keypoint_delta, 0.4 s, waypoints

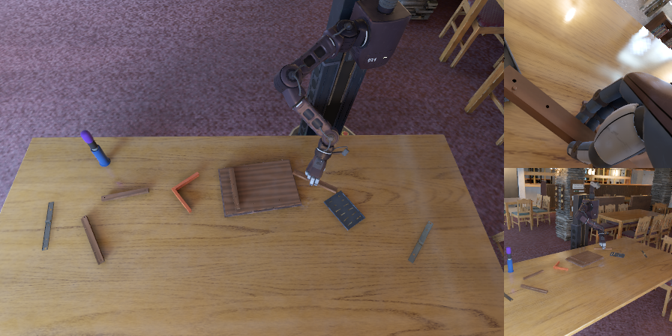R 277 1109 626, 0 100 -1, -45 -1 -89, 17, tips 13 23 105, 20 53 106, 5 53 106, -8 34 51, -18 34 46. Base. Camera 1180, 1 85 52, 100 -2 0

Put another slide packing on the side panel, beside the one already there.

R349500499500500481497500522t500505499i500497499m500498500r500500500l500500500 B500500500
